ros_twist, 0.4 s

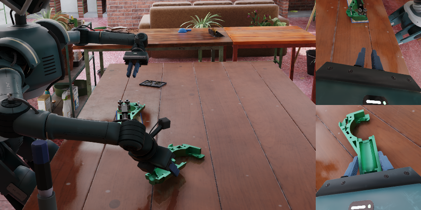R 537 -429 35, 37 55 -74, 83 -56 0, 56. L 376 367 91, -20 -77 -60, -96 27 -3, 19. Base. Camera 552 -1442 591, -3 94 -34, 100 2 -2

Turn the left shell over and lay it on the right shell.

right_twist: {linear: {x: -0.008, y: -0.015, z: 0.105}, angular: {x: -0.50, y: 0.34, z: 0.01}}
right_gripper: {position: 0.046}
left_twist: {linear: {x: 0.042, y: -0.083, z: 0.043}, angular: {x: 0.28, y: -0.47, z: -0.23}}
left_gripper: {position: 0.030}
cmd_vel: {linear: {x: 0.000, y: 0.000}, angular: {z: 0.000}}
